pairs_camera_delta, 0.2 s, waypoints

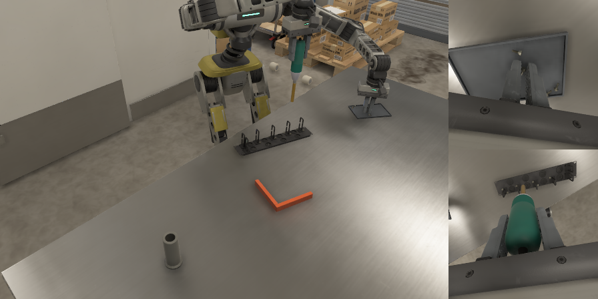R 232 -296 1152, 0 78 62, -91 25 -32, 36. L 592 -164 1520, -1 78 62, -97 -15 18, 8. Base. Camera 1590, 0 -78 -62

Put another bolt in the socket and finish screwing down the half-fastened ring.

R: position x=+0 y=-1 z=-1 grip=-10 | L: position x=+1 y=-5 z=+7 rotation rx=-0.1 ry=+0.0 rz=+0.0 grip=+1 | base forward=+0 left=+0 turn_left=+0.0
